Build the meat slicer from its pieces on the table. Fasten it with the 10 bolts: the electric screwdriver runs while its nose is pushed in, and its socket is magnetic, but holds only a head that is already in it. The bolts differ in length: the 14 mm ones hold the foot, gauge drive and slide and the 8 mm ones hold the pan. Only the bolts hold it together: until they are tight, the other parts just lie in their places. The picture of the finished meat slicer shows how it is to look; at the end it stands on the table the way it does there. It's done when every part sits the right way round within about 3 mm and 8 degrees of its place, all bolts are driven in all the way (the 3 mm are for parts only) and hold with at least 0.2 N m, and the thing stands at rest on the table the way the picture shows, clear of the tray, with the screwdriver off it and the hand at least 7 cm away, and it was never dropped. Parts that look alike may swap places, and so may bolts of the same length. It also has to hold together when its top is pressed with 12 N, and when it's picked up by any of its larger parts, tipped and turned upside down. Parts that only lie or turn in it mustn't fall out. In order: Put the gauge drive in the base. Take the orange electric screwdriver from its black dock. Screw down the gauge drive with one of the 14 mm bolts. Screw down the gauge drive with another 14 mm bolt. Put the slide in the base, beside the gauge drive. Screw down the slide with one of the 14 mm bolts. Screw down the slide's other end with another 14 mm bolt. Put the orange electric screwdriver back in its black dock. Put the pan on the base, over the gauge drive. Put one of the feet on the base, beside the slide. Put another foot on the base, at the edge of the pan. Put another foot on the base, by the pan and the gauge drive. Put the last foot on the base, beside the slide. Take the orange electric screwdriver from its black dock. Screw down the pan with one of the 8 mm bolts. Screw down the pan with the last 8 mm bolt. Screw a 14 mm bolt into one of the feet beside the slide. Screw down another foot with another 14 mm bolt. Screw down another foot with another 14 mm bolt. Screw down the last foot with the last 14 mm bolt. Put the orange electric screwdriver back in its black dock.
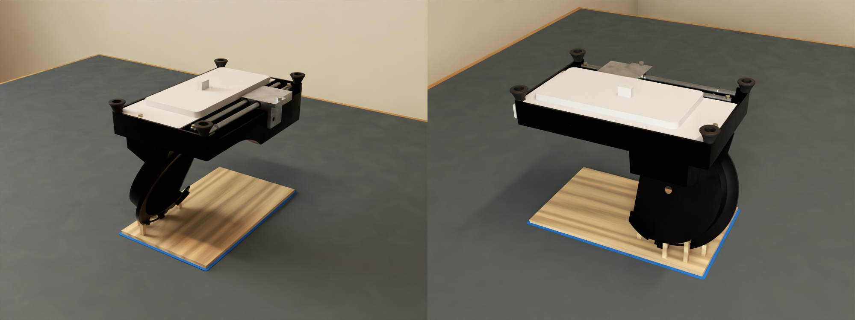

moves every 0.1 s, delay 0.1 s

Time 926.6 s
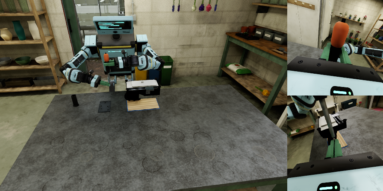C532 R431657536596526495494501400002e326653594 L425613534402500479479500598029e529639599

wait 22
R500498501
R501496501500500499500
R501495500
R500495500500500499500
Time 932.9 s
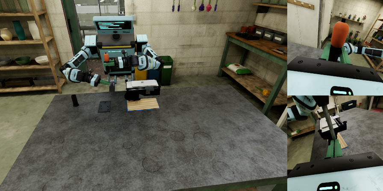C532 R431654536597525495494501400002e326653594 L425613534402500480480500598029e528639599

R500499500
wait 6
R500500500
R500501501e499497501
hold
R499500499
hold
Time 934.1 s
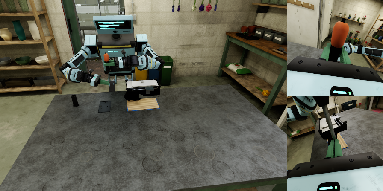C532 R431654536597525495494501400002e326652594 L425613534402500480480500598029e528639599

R500498499
hold
hold
hold
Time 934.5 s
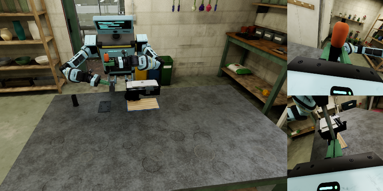C532 R431654535597525495494501400002e326652594 L425613534402500480480500598029e528639599

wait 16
R500501501
R501501501
R501500500
hold
R501499500
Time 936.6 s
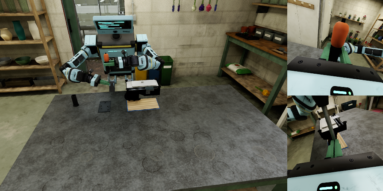C532 R431655536597525495494501400002e326652594 L425613534402500480480500598029e528639599

hold
R500499500
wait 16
R500498500
R500496500
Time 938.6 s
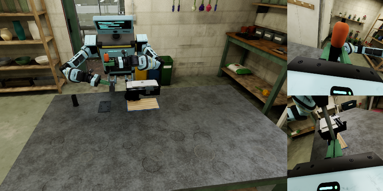C532 R431654535597525495494501400002e326652594 L425613534402500480480500598029e528639599

R500495500
R501495500
R501495500
hold
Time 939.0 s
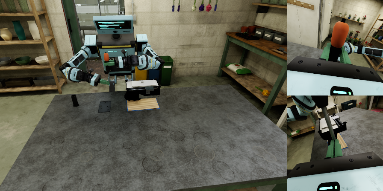C532 R431653535597526495494501400002e326651594 L426612534402500480480500598029e528638599

hold
hold
hold
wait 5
R500500500
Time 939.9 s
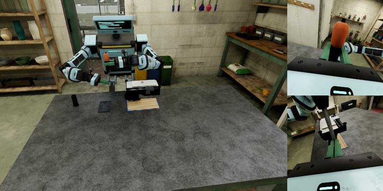C532 R431653535597526495494501400002e326651594 L426612534402500480480500598029e528638599

R500502500500500499514
R500503500500500499510
R500504501
R500504500
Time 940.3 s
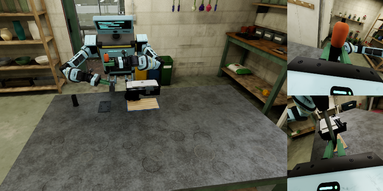C532 R431654535597525495494501400012e326652594 L425613534402500480480500598029e528639599

R500503500
R498504500
R496504500
R493505500
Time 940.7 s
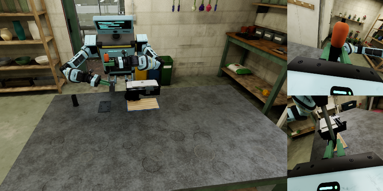C532 R431655535597525495494501400012e326652594 L425613534402500480480500598029e528639599

R490506501
R490505501
R491503500
R494502500
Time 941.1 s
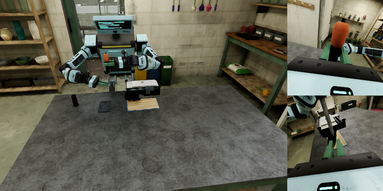C532 R427657535597525495494501400012e324653596 L425613534402500480480500598029e528639599

hold
hold
hold
hold
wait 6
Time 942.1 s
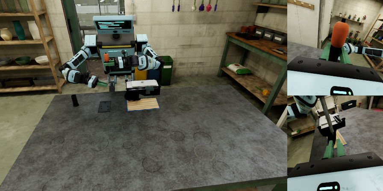C532 R426657535597525495494501400012e323654597 L425613534402500480480500598029e528639599

hold
hold
hold
hold
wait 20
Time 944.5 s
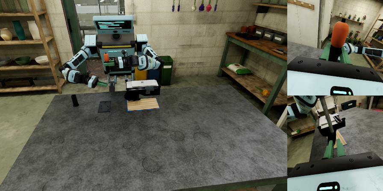C532 R426657535597525495494501400012e323654597 L425613534402500480480500598029e528639599

hold
hold
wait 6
R499500500501500501500 L501499500
R499502500504501502500 L506499500500499500500
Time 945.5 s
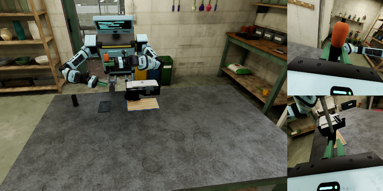C532 R426657535597525495494501400012e323653597 L425613534402500480480500598029e528639599

R499504499508503503497 L514498500
R499507498514505505506 L525498501500498500500
R498510497520507507500 L535498502500497500500
R498513497524509509500 L544498501500497500500
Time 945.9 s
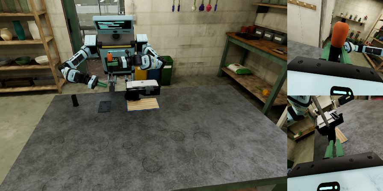C532 R425660535595531494488517402008e323651596 L434612534403500477477500597029e533639601

R498514496527511511500 L549498501500497500500
R497514495528513511500 L551497501499496501500
R497514496528514511500 L550496502499496501500
R497514496527515511500 L550498502500496500500e525498522
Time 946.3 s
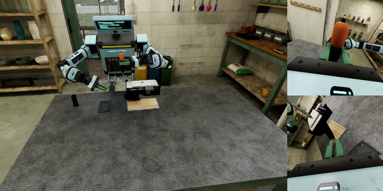C532 R424666533588548494467551421008e323644593 L455611534404499471471500596029e545641609

R497514496527517511500 L551499501500496500500
R496514496526518511500e506480491 L552499501500496500500
R496514496524519511500 L551499501500496500500
R496514496523520511500 L551499501500496500500
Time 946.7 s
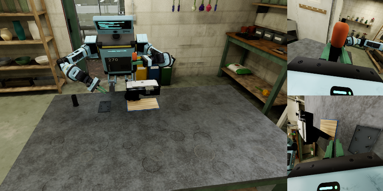C532 R423673531577563495441569458008e326636589 L478611535406500465465500594029e555640619

R497514496523522511500 L551498501500496500500
R497513496522522511500 L550499502500496500500
R496513496521523512500 L549500502500496500500
R496513496519524512500 L546500502500496500500e510495515
